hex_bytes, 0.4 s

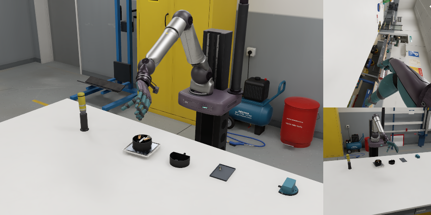R -111 577 1332, -62 60 -50, 62 -2 -79, 96, tips 15 -12 123, 21 105 124, 4 106 126, -13 107 122, -28 102 103. Base. Camera 880, 1 38 92, 100 -1 0

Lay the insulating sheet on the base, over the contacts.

942C266E674090E79D000800800800800800800800800800800800800800800800800800800
